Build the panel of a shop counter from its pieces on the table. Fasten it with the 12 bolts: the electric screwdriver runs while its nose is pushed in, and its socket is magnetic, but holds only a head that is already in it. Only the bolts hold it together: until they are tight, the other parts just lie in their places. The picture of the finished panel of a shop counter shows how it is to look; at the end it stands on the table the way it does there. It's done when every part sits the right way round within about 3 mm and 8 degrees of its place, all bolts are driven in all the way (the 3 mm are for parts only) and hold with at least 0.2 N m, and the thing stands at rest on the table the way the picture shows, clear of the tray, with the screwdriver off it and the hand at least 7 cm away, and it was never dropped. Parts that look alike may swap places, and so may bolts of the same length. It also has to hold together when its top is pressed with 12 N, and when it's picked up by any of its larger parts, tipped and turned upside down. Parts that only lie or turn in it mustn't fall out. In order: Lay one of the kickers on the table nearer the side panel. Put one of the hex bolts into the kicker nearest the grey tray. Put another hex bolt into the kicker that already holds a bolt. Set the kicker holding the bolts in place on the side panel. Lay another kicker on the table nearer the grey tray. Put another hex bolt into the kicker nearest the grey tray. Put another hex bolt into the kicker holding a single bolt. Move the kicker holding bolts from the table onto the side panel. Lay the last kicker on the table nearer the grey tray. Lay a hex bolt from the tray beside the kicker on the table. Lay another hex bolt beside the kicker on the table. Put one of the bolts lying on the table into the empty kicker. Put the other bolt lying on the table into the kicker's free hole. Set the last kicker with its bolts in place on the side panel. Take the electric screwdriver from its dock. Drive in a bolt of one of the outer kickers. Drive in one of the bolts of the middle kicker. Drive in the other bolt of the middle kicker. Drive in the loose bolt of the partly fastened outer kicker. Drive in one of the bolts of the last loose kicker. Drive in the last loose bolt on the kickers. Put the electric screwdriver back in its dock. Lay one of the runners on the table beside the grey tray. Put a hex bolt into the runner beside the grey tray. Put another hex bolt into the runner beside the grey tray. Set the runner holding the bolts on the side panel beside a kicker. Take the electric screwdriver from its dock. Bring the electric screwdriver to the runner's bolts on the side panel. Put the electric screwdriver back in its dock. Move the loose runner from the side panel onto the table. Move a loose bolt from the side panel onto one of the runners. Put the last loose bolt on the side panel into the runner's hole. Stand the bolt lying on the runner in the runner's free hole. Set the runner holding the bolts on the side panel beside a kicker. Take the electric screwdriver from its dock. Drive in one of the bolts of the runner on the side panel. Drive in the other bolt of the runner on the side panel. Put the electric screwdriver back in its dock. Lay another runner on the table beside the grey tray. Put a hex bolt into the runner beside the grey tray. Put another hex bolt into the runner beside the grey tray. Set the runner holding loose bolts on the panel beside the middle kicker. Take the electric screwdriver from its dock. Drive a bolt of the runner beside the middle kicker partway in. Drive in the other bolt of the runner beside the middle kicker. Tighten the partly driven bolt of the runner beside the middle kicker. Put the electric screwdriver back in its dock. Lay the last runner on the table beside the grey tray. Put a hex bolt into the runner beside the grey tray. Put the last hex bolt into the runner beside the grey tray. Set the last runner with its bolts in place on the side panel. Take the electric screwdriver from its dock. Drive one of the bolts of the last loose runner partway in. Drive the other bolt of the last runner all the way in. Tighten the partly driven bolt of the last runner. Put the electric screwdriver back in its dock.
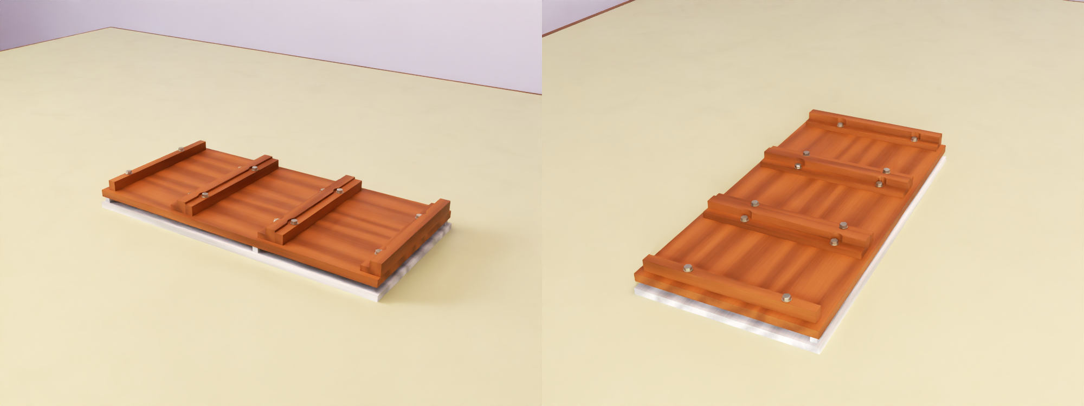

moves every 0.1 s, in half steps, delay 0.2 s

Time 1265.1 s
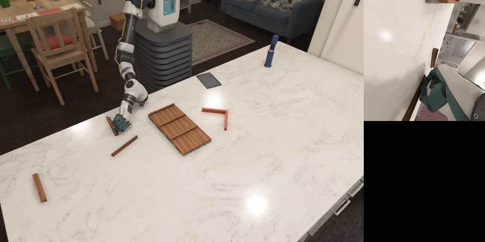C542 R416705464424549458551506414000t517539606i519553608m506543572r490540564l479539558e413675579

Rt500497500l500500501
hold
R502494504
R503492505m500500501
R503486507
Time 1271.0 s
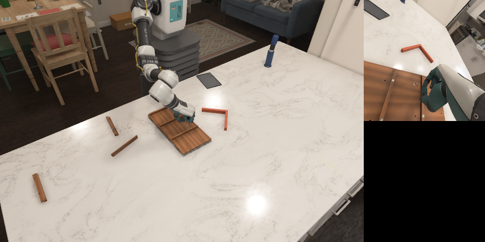C542 R501693461499600500598501520000t518540606i519551608m507544568r490541561l478540555e454656527

hold
hold
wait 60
R502498504
R502502504499500498500
R505510506501500497500
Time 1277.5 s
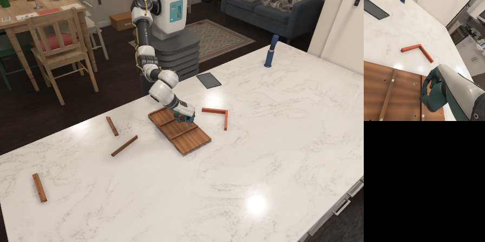C542 R501693461499600500598501520000t518540606i519551608m507544568r490541561l478540555e454657527

R509520509502500495500
R514528511501500493500
R513530509499500494500
R511528508500500496500
R505522506
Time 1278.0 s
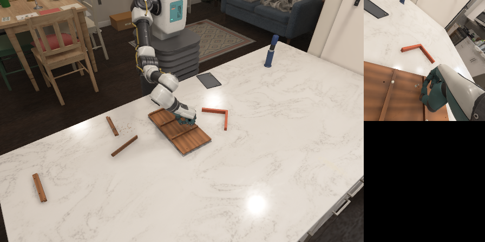C542 R503699463504600501598496520000t518540606i519551608m507544568r490541561l478540555e454659529

R502516508
R498508510
R497502512
R497498512
R498496510
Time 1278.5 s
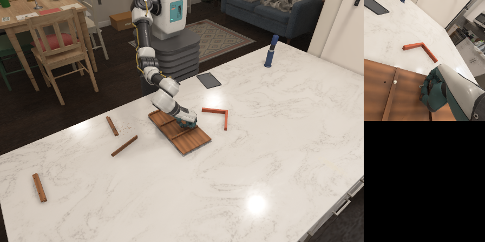C542 R503703464505600501598495520000t518540606i519551608m507544568r490541561l478540555e454661530

R500496509t500502499i500498499
R500496509
R498496510
R498494510
R499492507
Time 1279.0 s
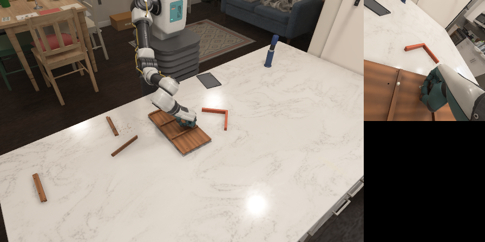C542 R503703466505600501598495520000t518540606i519550607m507544568r490541561l478540555e452662532

R500488504
R500482500
R499476494499500503500i500499499
R499474483498500505500t500500499i500502500m500500502r500500502l500499501
R499476478499500507500t500497500i499506500m500499505l501498503
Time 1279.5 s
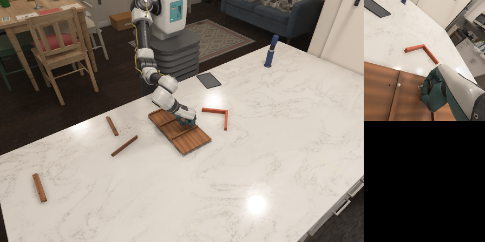C542 R503701466504600501598496520000t518540606i519550607m507544568r490541561l478540555e452662531

R500482480499500507500t500495500i499508500r500501503l500499504
R500486487i499506501m500499503r500500502l500499502
Rm499500502r500500502l500500502
R500494500
Rr500499501
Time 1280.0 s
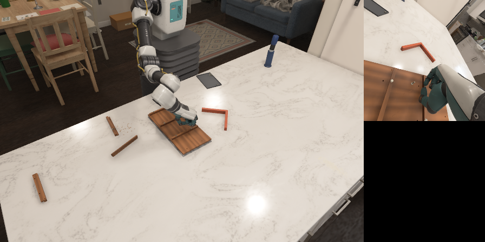C542 R503697461500600500598500520000t518536606i518558608m506543573r490541564l479539559e456657528

Rr500499501
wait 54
R500498504t500504500i501495500
R500500509499500498500
R500506515500500496500i501494499
R500510520501500493500t500503500i500496499
R500514524
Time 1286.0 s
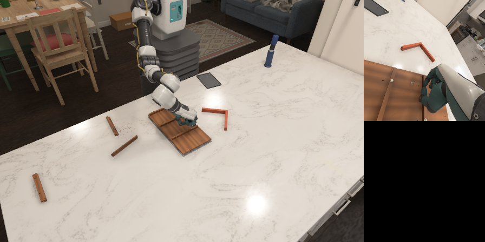C542 R503698462501600500598499520000t518539606i519554608m506543574r490540566l479539560e455658529

R499510522500500496500t500503500
R499508521t500500499
R498502519t500502498i500497498m500500498r500500498l500501498
R499498516i501497498m500500497r500500497l500500497
R498498514t500502499
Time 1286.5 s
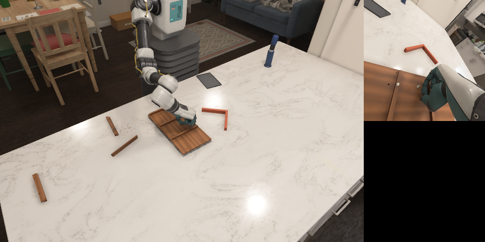C542 R503701467504600500598496520000t518540606i519552608m506543573r490540565l479539559e451663532

R498498514m500500497r500500497l500500498
R499498516r500501498l500501498
R499498516m500501498
R498494514
R497492508i500499500
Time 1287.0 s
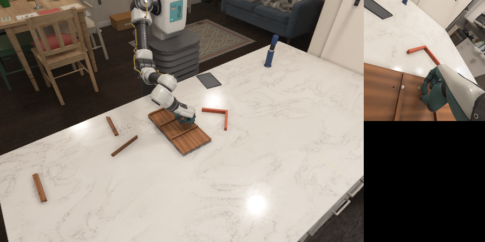C542 R502702470504600500598496520000t517541606i520551607m506543569r490541561l478540556e449665534

R498486501t500499500i499502500m500500502r500500501l500500501
R501482488499500503500t500496501i499506501m500499504r500500502l500500502
R502480475498500505500t500495501i499508501m500499504
R502484471499500507500m500500503r500500502l500500502
R499488474499500507500m500500502r499500502l500500502
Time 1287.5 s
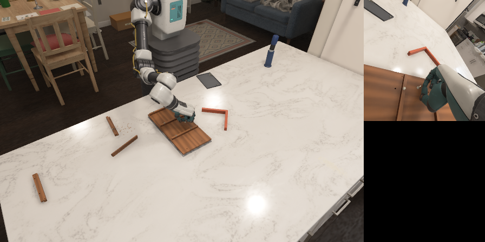C542 R502699469503600500598497520000t517538606i519554607m506543572r490541563l478540557e450664533

R500492485
Rm500500501r500500502
R500494500498500501500r500499501l500499501
R499496503r500499501
hold
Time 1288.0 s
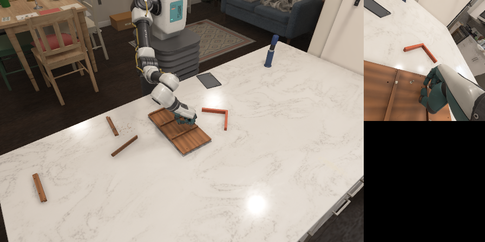C542 R502698464500600500598500520001t517535607i519559608m506543574r490541565l478540559e454660530

Rl501500500
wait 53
Rt500498500i499502500
R502496508
R500496513499500498500
R500498524500500496500
R499500531502500495500
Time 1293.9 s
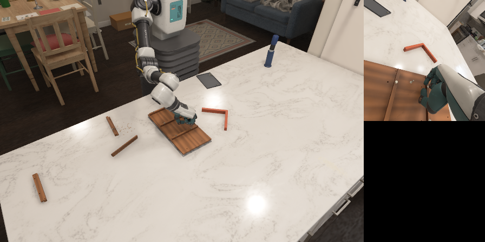C542 R502698465499600499598501520003t517534607i518561608m506543574r490540566l479539560e453661531

R499504536502500495500
R500504533502498495500
R500506524
R500508515501500497500
R500510509
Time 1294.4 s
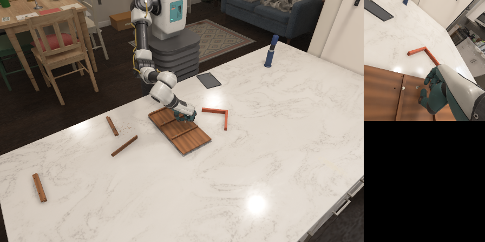C542 R501699471504600500598496521003t517534607i518561608m506543574r490540566l479539560e447666535

R498510505
R499506503
R501504502
hold
R501498502
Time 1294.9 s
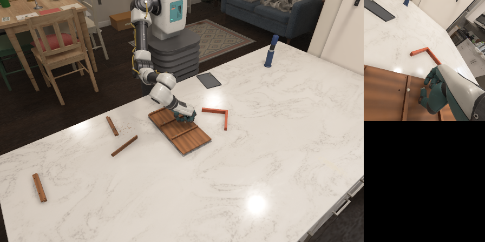C542 R501702473504600501598495521003t517534607i518561608m506543574r490540566l479539560e447667536

hold
Rt500505500i501495500
hold
Ri501495500
Ri500495500
Ri500495500
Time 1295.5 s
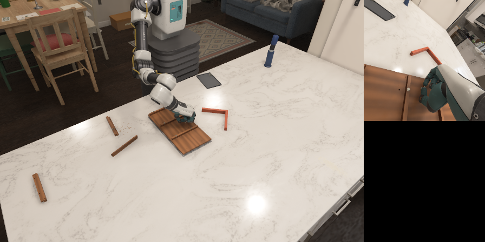C542 R501702472504600501598495521000t517538607i519556608m506543574r490540566l479539560e447667536

Rt500497499i500499499
Rt500498499i500499499m500500499r500500499l500500499
Ri500500499m500500498r500500498l500500498
Rt500502499i500497499m500500497r500500497
Rr500501498l500500498
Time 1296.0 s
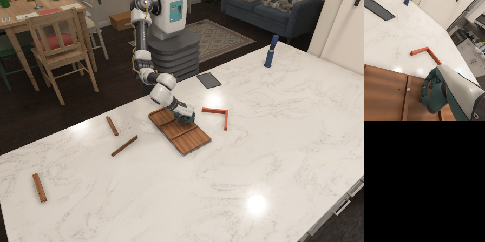C542 R501702472504600501598495521000t517536606i519553608m506543573r490540565l479539559e447667536

Rm500500498
Ri500499500
Rr500500499
hold
hold
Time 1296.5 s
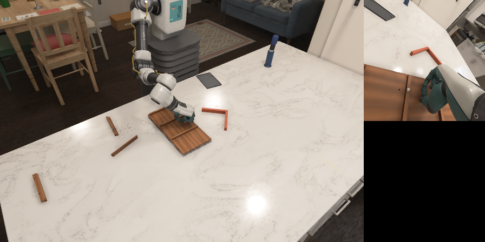C542 R501702472504600501598496521000t517537606i519552608m506543571r490541563l479539557e447667536

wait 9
R500496504497500499500
R500496504495500498500
R498496505490500498500
R499496507480500496500
R500498509473500495500
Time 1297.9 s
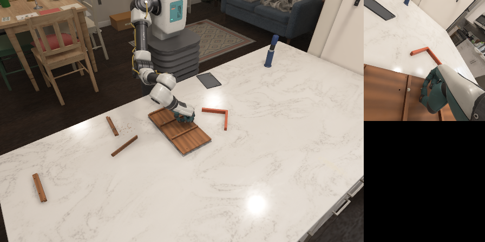C542 R501702473505600499598495521000t517537606i519552608m506543571r490541562l479539557e445668537

R500496509471500494500
R500496509470500492500
R500496509468500493500i500498499
R500498509468500493500
R500498509468500493500
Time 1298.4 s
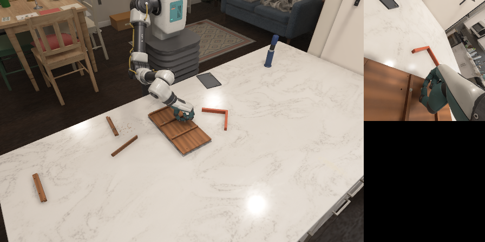C542 R501702473510597476597495522000t517537606i519552608m506543571r490541562l479539557e437675545

R498498510468500493500
R498498510468500493500
R498498510468500493500
R500500509468500493500
R500500509468500493500
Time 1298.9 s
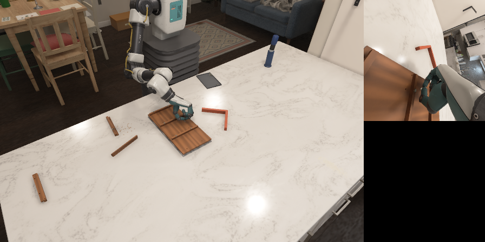C542 R501702474516586451597495523000t517537606i519552608m506543570r490541562l479539557e430680555

R500500509468500493500
R499500507471500494500
R498500505479500497500
R500498504486500498500t501501500
hold
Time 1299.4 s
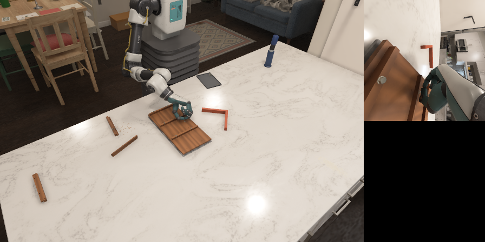C542 R501702474521569430597496524000t517537606i519552608m506543570r490541562l479539557e426683565

hold
R501498502
hold
hold
hold
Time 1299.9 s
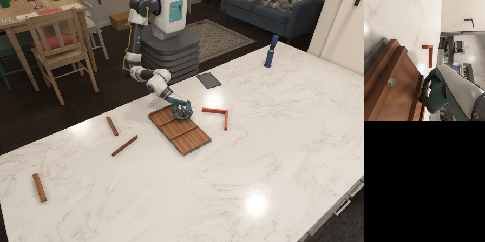C542 R501702474521567428597496525000t518537606i519552608m506543570r490541562l479539557e425683566

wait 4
Rt500502500
Ri500499499
Rt500501500
Rt500499500i500501500
Rt500497499i499503500
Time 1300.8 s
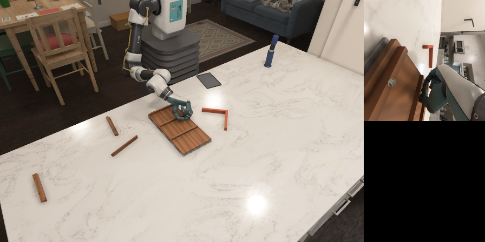C542 R501702474521567428597496525000t518537607i519552608m506543570r490541562l479539557e425683566

Rt500495500i499505500
Rt500494501i499508500m500500501r500500501l500500501
Rt500499500m500500502r500500502l500500502
Rt500501500m500500502
Ri500501500m500500502r500500502
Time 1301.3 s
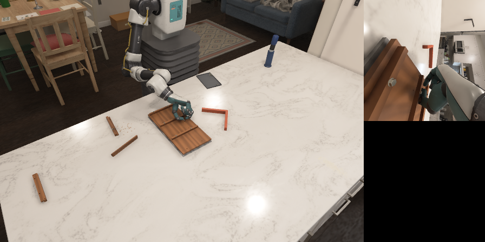C542 R501702474521567428597496525004t517531607i518559608m506543571r490541563l478539557e425683566

Rm500500502r500500502l501500501
hold
R501494502
R502492499
R503488496
R504484494t500502500i500498500
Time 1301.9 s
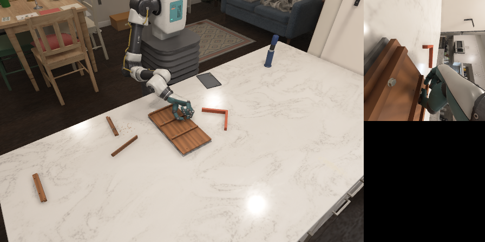C542 R501702474521567428597496525004t517533606i518561608m506543574r490541566l479539559e425683566

R503482492504500500500t500501499r500500499
R502480490510500502500t500501499i500499499m500500498r500500498l500500499
R499482489520500506500t500501499i500499499l500500498
R499486489526500508500t500501500m500500498r500500498
R500488491533502509500m500500498r500500498
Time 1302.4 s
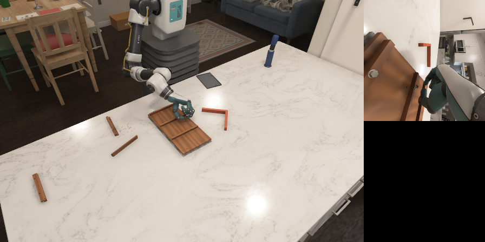C542 R501698472519573435597496524001t517535605i518559607m506543572r490541564l479539558e427681560

R501492493536502510500
R501490493536500512500l500501499
R500492491536500512500
R500490491538502511500
R500492491538502511500
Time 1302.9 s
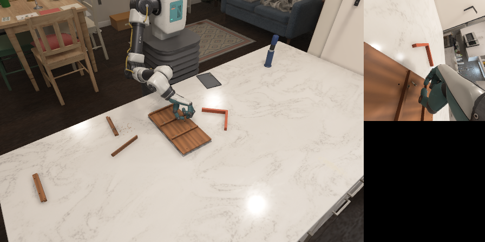C542 R501698470512589456597498523001t518535606i518559607m507543571r490541563l479540556e435676548

R500492491538500511500i500499500
R500494491536500512500
R501494493533502509500
R501496493530502508500t500500501i500501501m500500502r500500502l500500502
R500496496523500507500
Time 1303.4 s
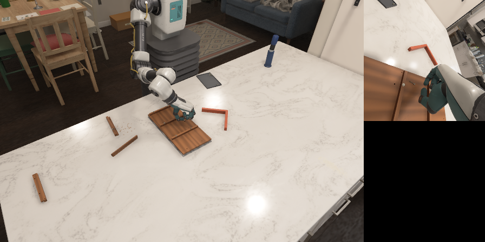C542 R501698469503599487598500521000t518535606i518558607m507543570r490541562l479540556e445668537

R499496498516500506500m500500502r500500502
R500496500508500503500m500500502r500500502l500500501
hold
Rl500499501
Rm500501501
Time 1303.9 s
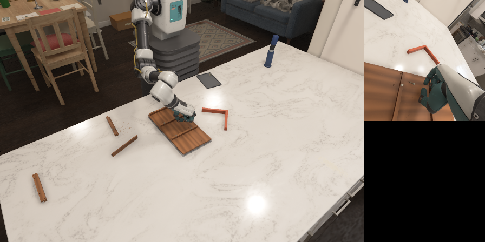C542 R500698468499600499598501521001t518535607i518559608m507543574r490541566l478539559e450663532

hold
Rl501500500
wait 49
R501496502500498500500
R502496504500496500500
R502496504500492500500
R500496504500492500500
R500496504500492500500
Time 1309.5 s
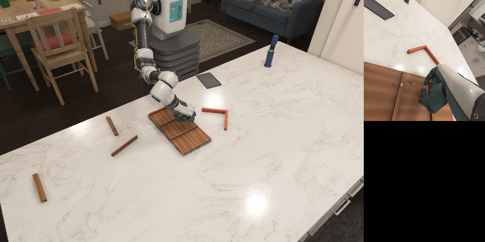C542 R501698468499600499597501523001t518535607i518559608m507544574r490541566l479539559e451663532

R502496504500494500500
hold
hold
hold
hold
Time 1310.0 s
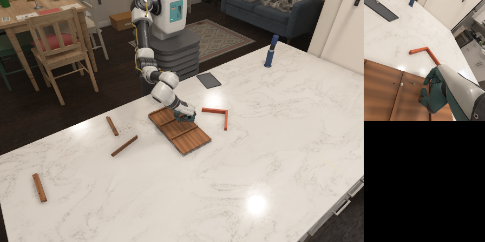C542 R501698468500600500596501527001t518535607i518559608m507544574r490541566l479539559e452662531

hold
R499496503
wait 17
R501498506
R501502511499500498500
R497510521500500496500
R492516530502500495500
R493522532502500495500
R497522528502500495500
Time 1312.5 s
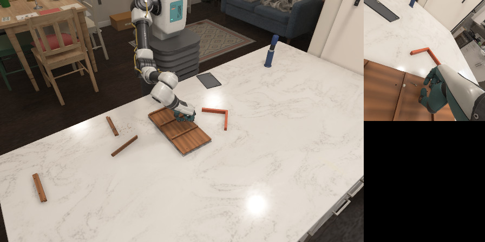C542 R500700471502600500596499527001t518535607i518559608m507544574r490541566l479539559e449665534

R499520521
R499516512501500497500
R500510504
R502504504
hold
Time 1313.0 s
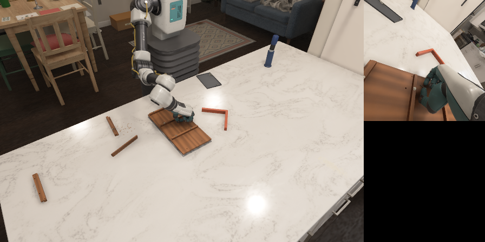C542 R500705475505600501596495527001t518536606i518559608m507544574r490541566l479539559e445668537

hold
Rt500501500i500498500
Rt500504500i500495500
hold
Ri501495500
Ri501496500
Rt500502500
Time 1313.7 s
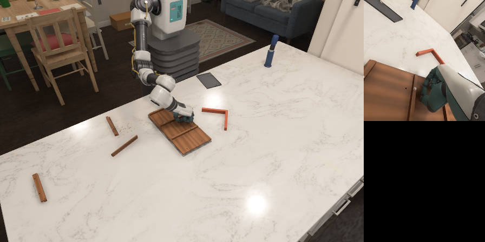C542 R500705475505600501596495528000t518539606i519554608m507544574r490541566l479539559e446668537

Rt500499500i500499500
Rt500501499i500498499m500500497r500500497l500500498
hold
Rt500503499i500497499m500500497r500500497l500500497
Rm500500497r500500497
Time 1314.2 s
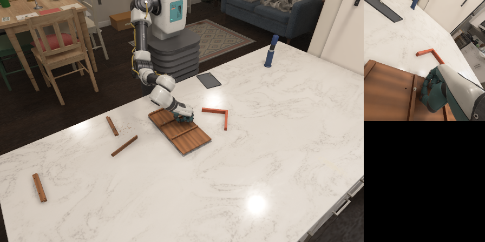C542 R500705475505600501596495528000t517539606i519552607m507544572r490541564l479539558e446668537

Ri500498499m500500497l500500498
Rm500500497r500501497l500501498
Rt501502499m500500497
Rl500501498
hold
hold
